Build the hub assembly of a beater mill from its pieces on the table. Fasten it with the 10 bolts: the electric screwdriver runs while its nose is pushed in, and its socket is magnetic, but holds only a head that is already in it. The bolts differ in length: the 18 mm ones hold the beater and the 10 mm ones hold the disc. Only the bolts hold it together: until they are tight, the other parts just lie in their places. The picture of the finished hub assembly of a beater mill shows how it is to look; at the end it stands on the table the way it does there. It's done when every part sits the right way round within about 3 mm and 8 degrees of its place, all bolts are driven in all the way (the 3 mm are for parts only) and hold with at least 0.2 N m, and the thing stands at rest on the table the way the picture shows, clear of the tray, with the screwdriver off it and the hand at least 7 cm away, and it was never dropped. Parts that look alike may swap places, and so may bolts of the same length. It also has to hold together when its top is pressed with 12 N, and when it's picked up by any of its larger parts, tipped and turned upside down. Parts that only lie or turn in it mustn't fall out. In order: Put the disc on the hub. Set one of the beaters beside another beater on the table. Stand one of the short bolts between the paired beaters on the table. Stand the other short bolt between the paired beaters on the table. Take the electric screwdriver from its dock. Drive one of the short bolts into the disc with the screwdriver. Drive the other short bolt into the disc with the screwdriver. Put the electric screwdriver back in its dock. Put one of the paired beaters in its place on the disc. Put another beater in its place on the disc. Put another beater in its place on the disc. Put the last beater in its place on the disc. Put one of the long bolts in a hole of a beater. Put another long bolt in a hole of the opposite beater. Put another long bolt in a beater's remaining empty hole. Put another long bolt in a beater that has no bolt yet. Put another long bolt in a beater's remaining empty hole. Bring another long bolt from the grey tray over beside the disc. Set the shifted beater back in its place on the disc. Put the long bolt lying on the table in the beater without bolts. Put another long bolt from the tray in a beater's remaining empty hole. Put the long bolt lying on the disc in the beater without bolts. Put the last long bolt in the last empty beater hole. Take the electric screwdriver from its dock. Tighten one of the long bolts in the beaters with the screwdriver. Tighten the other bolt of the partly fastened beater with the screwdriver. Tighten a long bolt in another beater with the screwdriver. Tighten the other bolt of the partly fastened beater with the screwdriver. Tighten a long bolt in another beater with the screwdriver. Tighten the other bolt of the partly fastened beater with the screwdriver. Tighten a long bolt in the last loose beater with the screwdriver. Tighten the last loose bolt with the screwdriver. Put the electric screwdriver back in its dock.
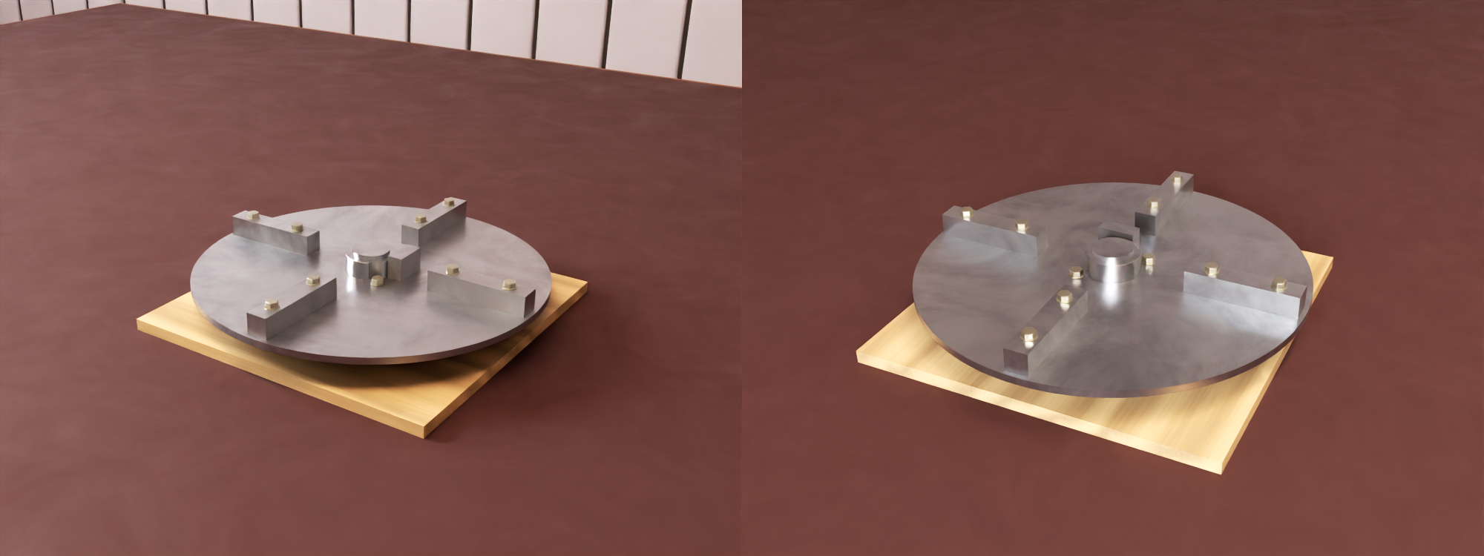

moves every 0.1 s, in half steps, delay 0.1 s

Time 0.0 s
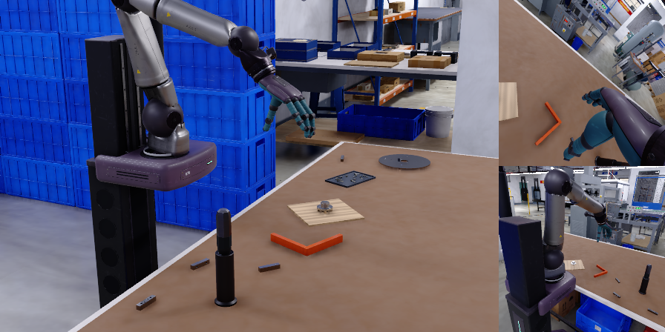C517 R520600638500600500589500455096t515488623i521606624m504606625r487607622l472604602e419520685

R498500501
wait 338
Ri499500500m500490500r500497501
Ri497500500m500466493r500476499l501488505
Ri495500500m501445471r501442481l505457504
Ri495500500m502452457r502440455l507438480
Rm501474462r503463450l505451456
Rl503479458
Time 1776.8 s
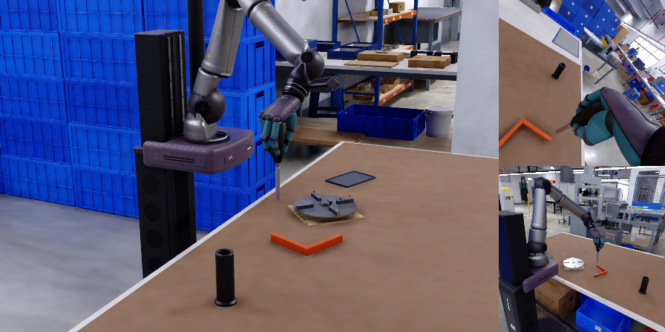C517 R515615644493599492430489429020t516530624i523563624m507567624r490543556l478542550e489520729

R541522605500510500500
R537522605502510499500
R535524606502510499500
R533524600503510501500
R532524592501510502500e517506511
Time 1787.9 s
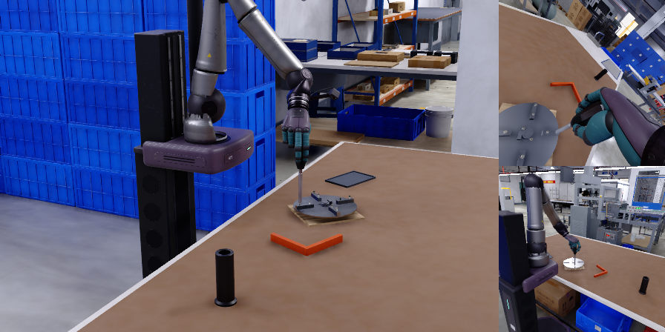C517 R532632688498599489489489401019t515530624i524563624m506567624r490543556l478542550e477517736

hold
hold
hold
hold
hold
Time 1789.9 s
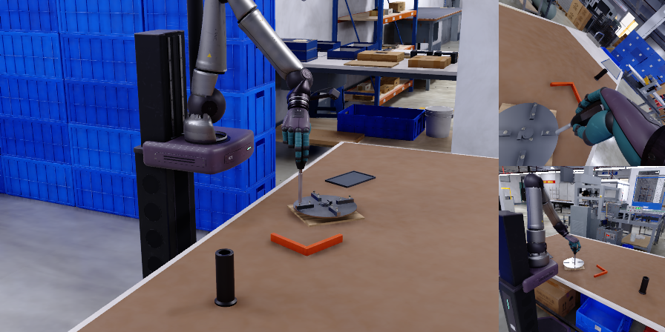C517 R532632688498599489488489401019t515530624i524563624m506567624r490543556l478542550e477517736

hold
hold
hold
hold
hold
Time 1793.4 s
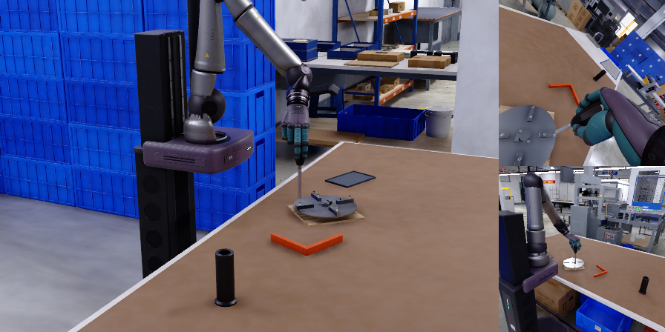C517 R532629687498599489488489401019t515530624i524563624m506567624r490543556l478542550e474517735

hold
hold
hold
hold
hold
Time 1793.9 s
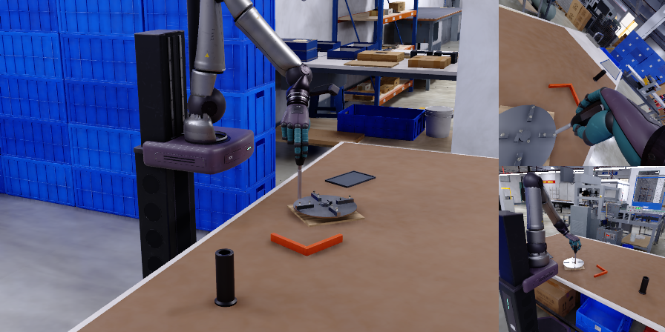C517 R532629687498599489488489401019t515530624i524563624m506567624r490543556l478542550e474517735

hold
hold
hold
hold
hold
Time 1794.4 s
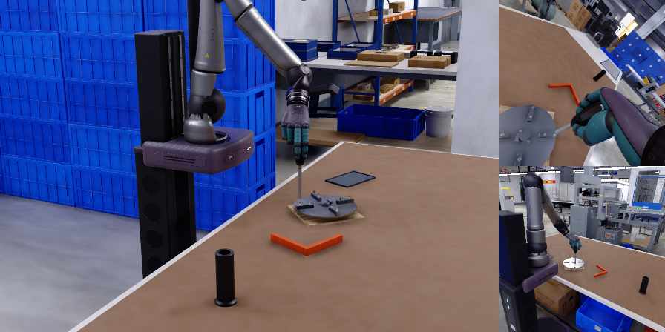C517 R532629687498599489488489401019t515530624i524563624m506567624r490543556l478542550e474517735

hold
hold
hold
hold
hold
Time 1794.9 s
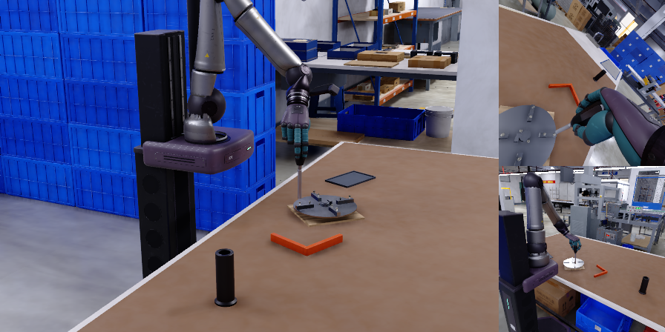C517 R532629687498599489488489401019t515530624i524563624m506567624r490543556l478542550e474517735

hold
hold
hold
hold
hold
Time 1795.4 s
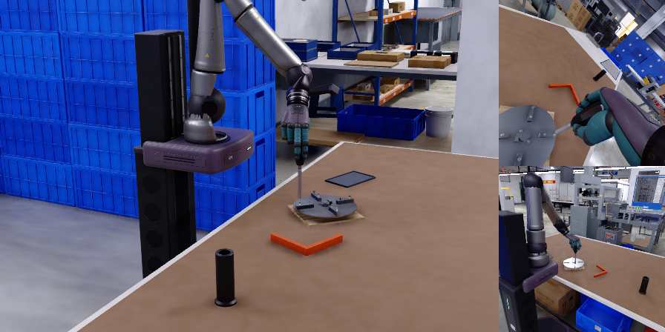C517 R532629687498599489488489401019t515530624i524563624m506567624r490543556l478542550e474517735

hold
hold
hold
hold
hold
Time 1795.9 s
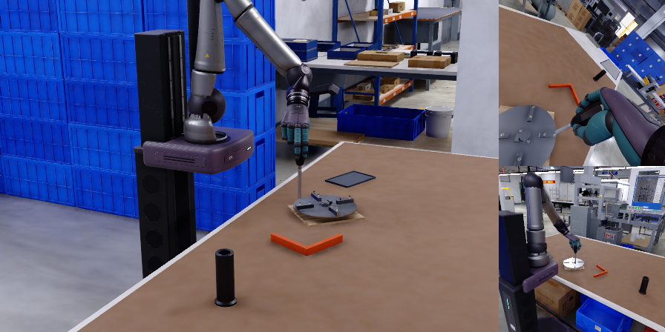C517 R532629687498599489488489401019t515530624i524563624m506567624r490543556l478542550e474517735

hold
hold
hold
hold
hold
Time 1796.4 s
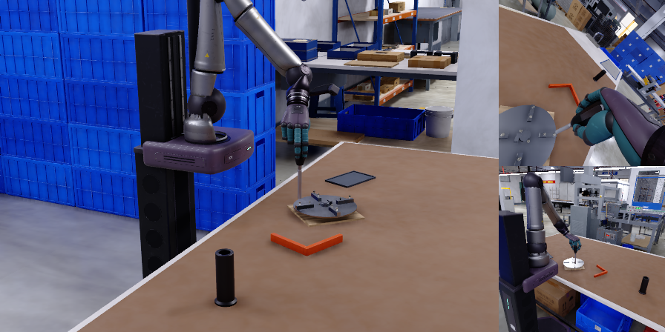C517 R532629687498599489488489401019t515530624i524563624m506567624r490543556l478542550e474517735

hold
hold
hold
hold
hold
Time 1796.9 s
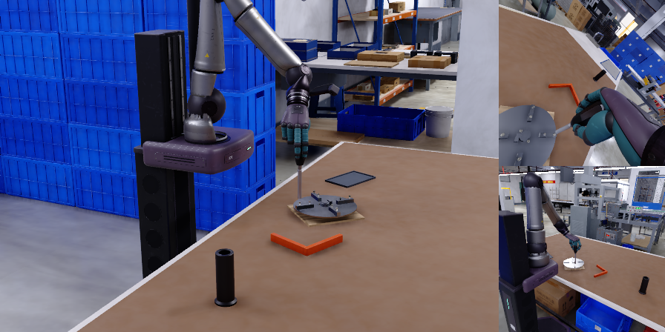C517 R532629687498599489488489401019t515530624i524563624m506567624r490543556l478542550e474517735

hold
hold
hold
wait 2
Ri498490497
hold
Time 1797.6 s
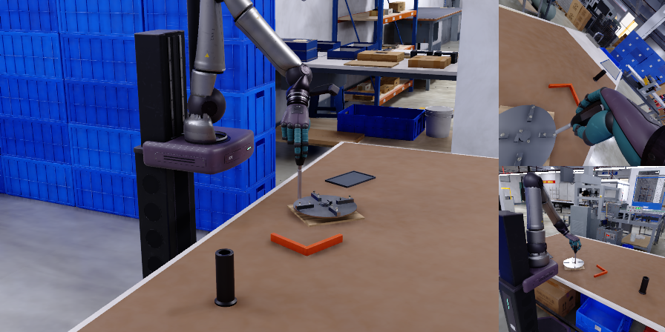C517 R532629687498599489488489401019t515530624i524563624m506567624r490543556l478542550e474517735

R498502501
R499508506
R500512507
R499510506
R498508504
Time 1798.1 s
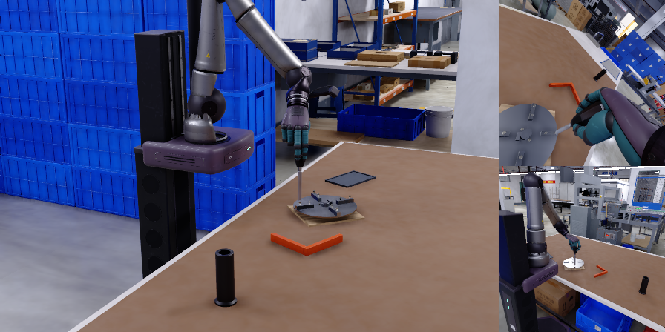C517 R532631688498599489488489401019t515530624i523563624m506567624r490543556l478542550e475517736

R498506501
R498502501500510500500
R499498498500524500500
R501498497500536500500
R501498497500542500500
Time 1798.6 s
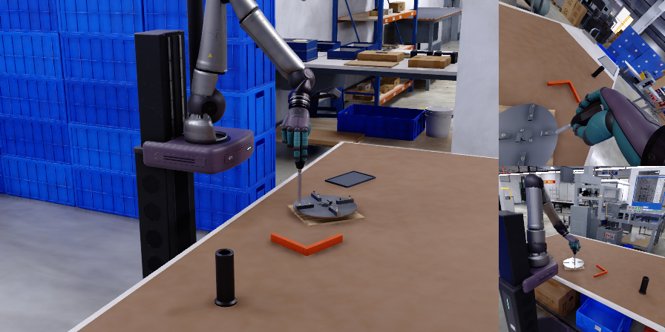C517 R532632688498599489480489403019t515530624i523563624m506567624r490543556l478542550e478518736

R501498497500544500500
R499498498500544500500
R499500498500542500500
R499500498500542500500
R498498497500542500500
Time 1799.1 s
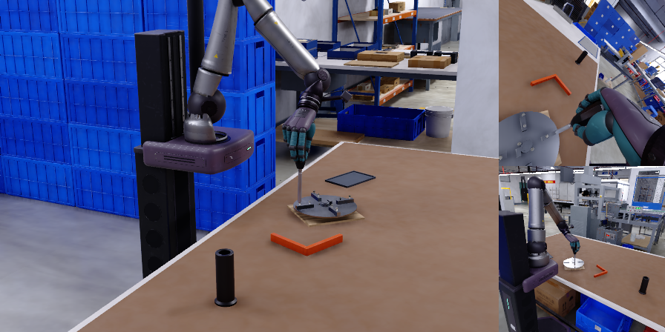C517 R532632688494599490449489415019t515530624i523563624m506567624r490543556l478542550e488520738

R498498497500544500500
R498498497500544500500m500484492
R499500498500542500500
R499500498502532499500
Rm499484493
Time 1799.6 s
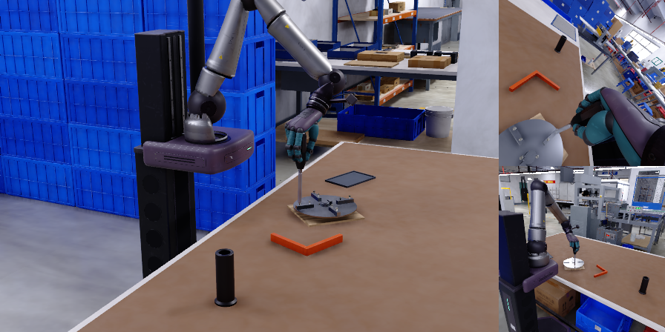C517 R532632687491599492424488436019t515530624i523563624m507567624r490543556l478542550e497523738

hold
hold
R497498499500500500500
hold
hold
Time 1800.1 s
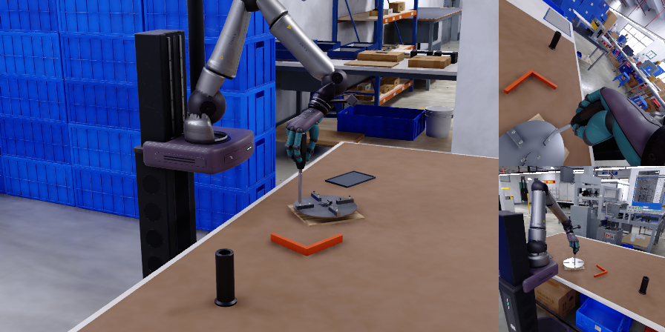C517 R532632687491599493421489440020t515530624i523563624m507567624r490543556l478542550e499524738

hold
hold
hold
hold
hold
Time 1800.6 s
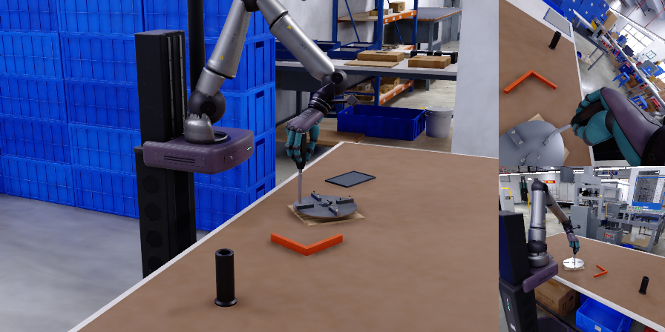C517 R532632687491599493421489440020t515530624i523563624m507567624r490543556l478542550e499524738

hold
hold
hold
hold
hold
hold
